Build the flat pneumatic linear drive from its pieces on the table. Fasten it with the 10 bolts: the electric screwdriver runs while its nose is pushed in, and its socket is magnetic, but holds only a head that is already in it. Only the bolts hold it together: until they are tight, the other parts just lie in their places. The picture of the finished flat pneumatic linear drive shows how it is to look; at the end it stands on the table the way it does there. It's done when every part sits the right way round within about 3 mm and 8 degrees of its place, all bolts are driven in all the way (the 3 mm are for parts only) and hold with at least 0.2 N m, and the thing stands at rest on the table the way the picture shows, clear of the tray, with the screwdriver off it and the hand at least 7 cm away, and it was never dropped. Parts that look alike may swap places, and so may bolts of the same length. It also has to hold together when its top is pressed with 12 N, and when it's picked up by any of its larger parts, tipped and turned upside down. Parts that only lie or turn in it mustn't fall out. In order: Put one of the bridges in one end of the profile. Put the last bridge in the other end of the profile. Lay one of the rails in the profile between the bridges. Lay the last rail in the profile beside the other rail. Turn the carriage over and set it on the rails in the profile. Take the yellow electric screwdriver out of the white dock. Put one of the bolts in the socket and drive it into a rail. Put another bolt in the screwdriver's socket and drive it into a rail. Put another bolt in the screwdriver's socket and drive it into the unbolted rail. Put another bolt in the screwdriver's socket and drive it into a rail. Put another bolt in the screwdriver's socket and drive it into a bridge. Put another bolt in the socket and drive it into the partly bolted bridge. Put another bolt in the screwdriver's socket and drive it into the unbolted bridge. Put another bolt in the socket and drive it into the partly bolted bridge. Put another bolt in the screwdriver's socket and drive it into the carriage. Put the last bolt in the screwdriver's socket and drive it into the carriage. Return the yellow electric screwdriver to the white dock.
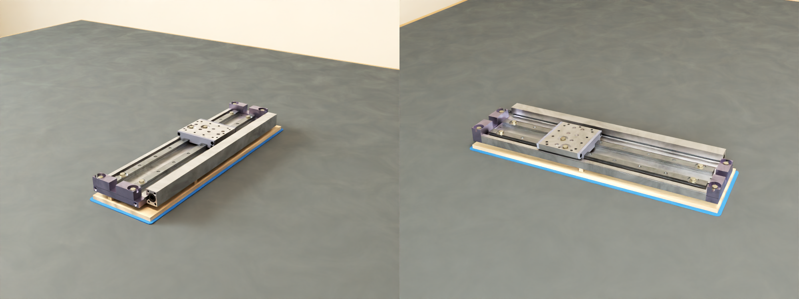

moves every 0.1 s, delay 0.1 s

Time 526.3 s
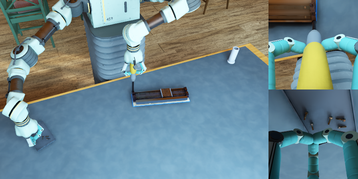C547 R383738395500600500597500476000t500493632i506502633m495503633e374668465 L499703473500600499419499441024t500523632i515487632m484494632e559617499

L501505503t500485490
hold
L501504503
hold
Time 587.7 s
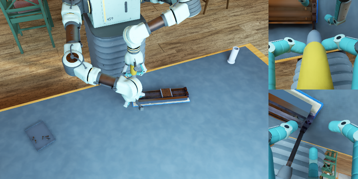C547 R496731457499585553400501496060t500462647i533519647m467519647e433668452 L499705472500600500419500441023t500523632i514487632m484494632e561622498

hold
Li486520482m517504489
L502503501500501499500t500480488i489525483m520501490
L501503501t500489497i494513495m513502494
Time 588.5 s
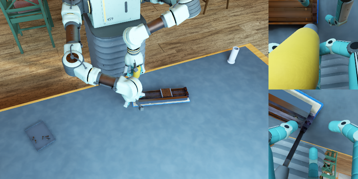C547 R496731457499585553400501496060t500462647i533519647m467519647e433668452 L500706472501600500419500441000t500510629i502495628m493501628e560623498

Lt500488493i486512487m519506486
Li486512486
Lt500487492m520506484
Lt500487491i485513484
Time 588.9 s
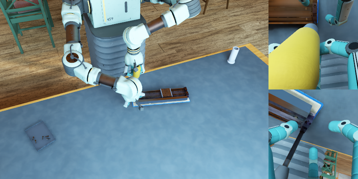C547 R496731457499585553400501496060t500462647i533519647m467519647e433668452 L500706472501600500419500441000t500509630i501495629m493501630e560623498

Lm521507483
hold
hold
Lt500487490i485513483
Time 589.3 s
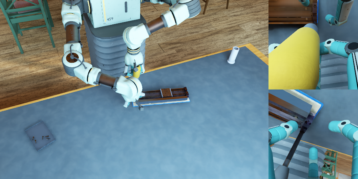C547 R496731457499585553400501496060t500462647i533519647m467519647e433668452 L500706472501600500419500441000t500509630i501495630m493501630e560623498

hold
hold
hold
hold
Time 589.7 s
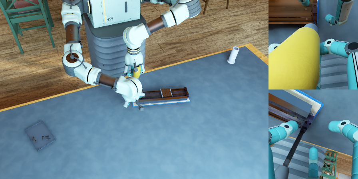C547 R496731457499585553400501496060t500462647i533519647m467519647e433668452 L500706472501600500419500441000t500508631i501495630m493501630e560623498

hold
hold
hold
hold
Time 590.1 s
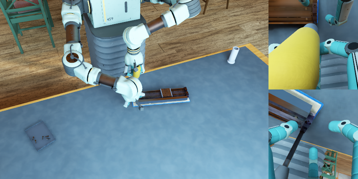C547 R496731457499585553400501496060t500462647i533519647m467519647e433668452 L500706472501600500419500441000t500508631i501495630m493501630e560623498

hold
hold
hold
hold
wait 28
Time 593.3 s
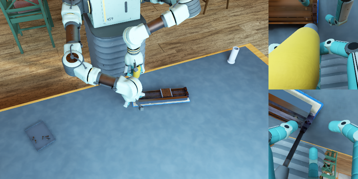C547 R496731457499585553400501496060t500462647i533519647m467519647e433668452 L500706472501600500419500441000t500508631i501495630m493501630e560623498

hold
hold
hold
hold
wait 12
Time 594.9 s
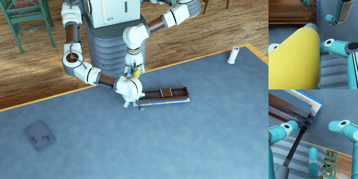C547 R496731457499585553400501496060t500462647i533519647m467519647e433668452 L500706472501600500419500441000t500508631i501495630m493501630e560623498

hold
hold
hold
hold
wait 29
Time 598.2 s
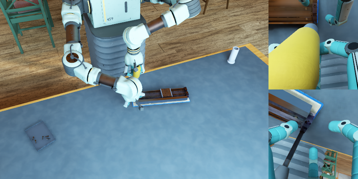C547 R496731457499585553400501496060t500462647i533519647m467519647e433668452 L500706472501600500419500441000t500508631i501495630m493501630e560623498

hold
hold
hold
hold
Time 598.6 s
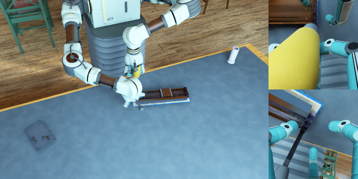C547 R496731457499585553400501496060t500462647i533519647m467519647e433668452 L500706472501600500419500441000t500508631i501495630m493501630e560623498

hold
R498498501
R496497499
R492496497t500501500i499499500m501499500
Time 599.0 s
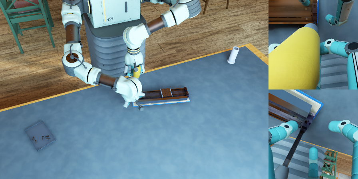C547 R496731457499585553400501496060t500462647i533519647m467519647e433668452 L500706472501600500419500441000t500508631i501495630m493501630e560623498

R488493494
R484491492t500503499i497498499m503498499
R480489489t500507498i492495498m508495498
R479489489500501500500t500511497i488493496m513493496
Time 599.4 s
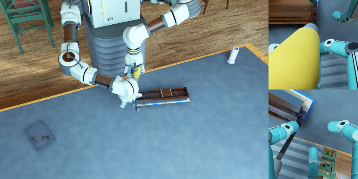C547 R492729454499585553400501496055t500464646i530518646m469518646e429666451 L500706472501600500419500441000t500508631i501495630m493501630e560623498

R479490491500503500500t500513497i484491495m516491495
R483491495500507499500t500497502i504502502m496502502
R486493499500513498500
R490494503501519497500m491505503
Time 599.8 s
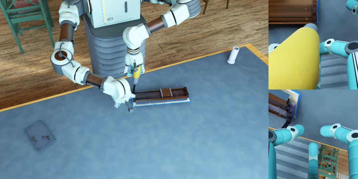C547 R485726450503585552400502502037t500471646i522513645m477513645e422664450 L500706472501600500419500441000t500508631i501495630m493501630e560623498

R494496508502523496500
R496496510503525496500i501501500
R497496511504526496500
R497496510505527495500t500501500
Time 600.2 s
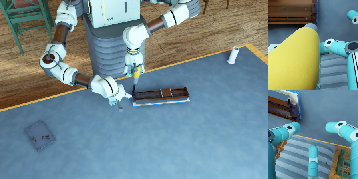C547 R483725453521583551405506530050t500467647i528516647m472516646e408669453 L499706472501600500419500441000t500508631i501495630m493501630e560623498

R497496511506526495500
R497497511507526495500i499499500m501500500
R497497511508525495500
R497498511509525494500t500501500m501499500
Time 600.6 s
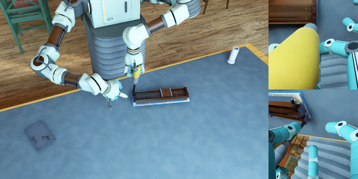C547 R482723456543577547421508560048t500468647i528516646m472516646e395677458 L499706472501600500419500441000t500508631i501495630m493501630e560623498

R498497512510525494500e472525524
R498497512511524493500
R498498512512523493500
R498498511513523492500t500501500i499500500m501500500
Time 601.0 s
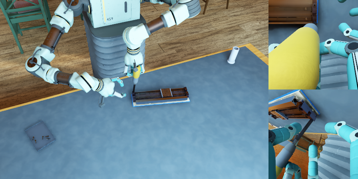C547 R482723459562568539443504582047t500469647i527516646m473516646e384685467 L499706472501600500419500441000t500508631i501495630m493501630e560623498

R498498511514522492500
R498498511515521492500t500503499i497499499m503499499
R500498511514519492500t500501500i499499500m501500500
R502499511513516493500
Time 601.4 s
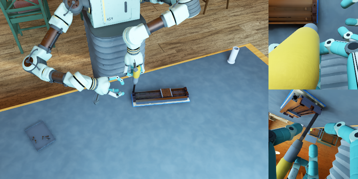C547 R481722463578554531468492594043t500471646i526515646m474515646e375692477 L499706472501600500419500441000t500508631i501495630m493501630e560623498

R505501511509512494500
R509502510506508496500t500499500
R513503509
R514503509
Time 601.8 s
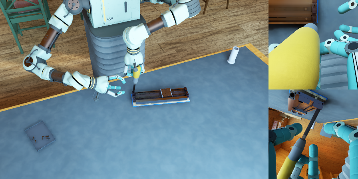C547 R483722466585546524481483597044t500470647i526515646m474515646e371697484 L499706472501600500419500441000t500508631i501495630m493501630e560623498

R514503509
R511502507500500500500
R508501506
R504501504
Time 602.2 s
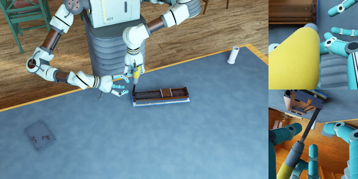C547 R488724468586545524482483597044t500470647i526515646m474515646e374700485 L499706472501600500419500441000t500508631i501495630m493501630e560623498

hold
hold
hold
hold
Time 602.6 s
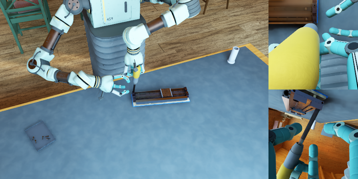C547 R488724469586545524482483597044t500470647i526515646m474515646e375700485 L499706472501600500419500441000t500508631i501495630m493501630e560623498

R501498501
hold
hold
hold
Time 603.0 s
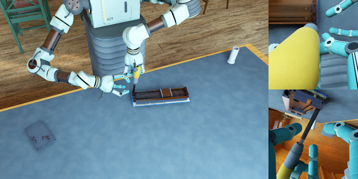C547 R489724469586545524482483597044t500470647i526515646m474515646e375700484 L499706472501600500419500441000t500508631i501495630m493501630e560623498

hold
hold
hold
hold
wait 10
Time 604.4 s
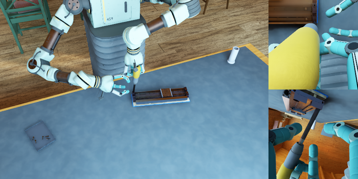C547 R489724469586545524482483597044t500470647i526515646m474515646e375700484 L499706472501600500419501441000t500508631i501495630m493501630e560623498

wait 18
R502500502
R504501503
R508503504
R512505504
R515507505
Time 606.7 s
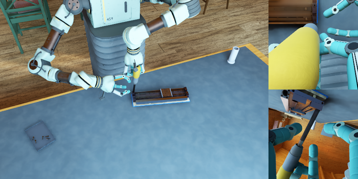C547 R490725469586545525482482597044t500470647i526515646m474515646e376701484 L499706472501600500419501441000t500508631i501495630m493501630e560623498

R516507505
R515506506
R512504505
R510503504
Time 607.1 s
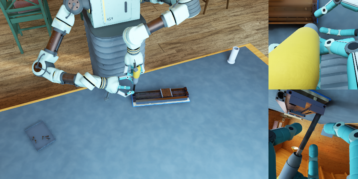C547 R496728471586545525481483597044t500470647i526515646m474515646e380704484 L499706472501600500419500441000t500508631i501495630m493501630e560623498

R507502503
R504501503
hold
R501499501t500505500i496498500m504497500
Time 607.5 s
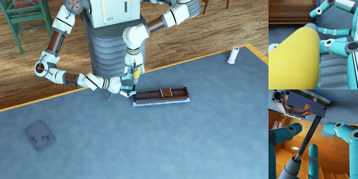C547 R498729471586545524482483597044t500470647i526515646m474515646e383705484 L499706472501600500419500441000t500508631i501495630m493501630e560623498

R501499500
R501499499t500510500i491495500m509495500
R501499499t500503499i496498499m504498499
Rt500507498i491495497m508495497
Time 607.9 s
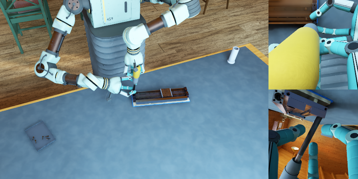C547 R498729471586545524482483597029t500478647i520511646m480512646e383706484 L499706472501600500419500441000t500508631i501495630m493501630e560623498

R501498500t500509496i489494495m511493495
Rt500508497
Rt500503499i497498499m503498499
Rt500502500i498498500m503497499
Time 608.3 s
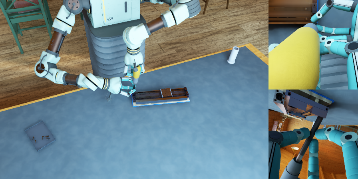C547 R498729471586545525482483597011t500485644i510507642m489508643e383706484 L499706472501600500419500441000t500508631i501495630m493501630e560623498

Ri499498500m501497499
Rt500504499i498497499m503496499
Rt500505499i497496499
Rm503495498
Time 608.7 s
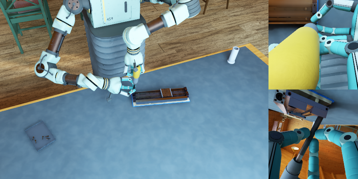C547 R498729471586545525482483597010t500485644i509507643m490508643e383705484 L499706472501600500419500441000t500508631i501495630m493501630e560623498

R501499501t500505498m503495498
Rt500506498i497495498m503494498
hold
Ri496496498m504496498
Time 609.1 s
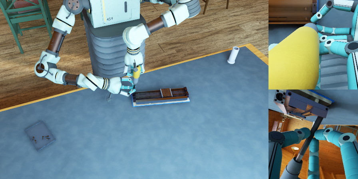C547 R498729471586545524482483597008t500486645i508507643m491507643e383705484 L499706472501600500419500441000t500508631i501495630m493501630e560623498

hold
Rm503495498
Ri498495498
hold
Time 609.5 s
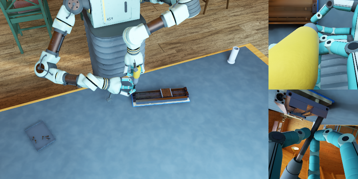C547 R498729471586545524482483597007t500486645i507507643m492508643e383705484 L499706472501600500419500441000t500508631i501495630m493501630e560623498

hold
Rm502494498
hold
Ri499495498
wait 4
Rm502494498
hold
hold
hold
Rt500506497i499494498
Rm501493498
hold
hold
Ri500495498
hold
